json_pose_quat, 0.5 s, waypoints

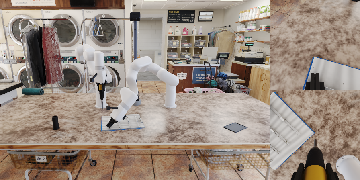R 295 -279 247, 0 2 -100, -57 -82 -1, 35. L 526 -185 41, 31 -64 -71, -90 -43 0, 0. Camera 1715 -6 627, -96 0 -27, 0 100 0
{"right": {"position": [0.295, -0.279, 0.247], "rotation": [0.007, -0.954, 0.300, 0.002], "gripper": 0.035}, "left": {"position": [0.526, -0.185, 0.041], "rotation": [0.203, 0.782, -0.493, 0.323], "gripper": 0.000}}

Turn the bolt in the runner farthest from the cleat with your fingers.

{"right": {"position": [0.295, -0.279, 0.248], "gripper": 0.000}, "left": {"position": [0.527, -0.185, 0.036], "rotation": [0.223, 0.750, -0.539, 0.311]}}
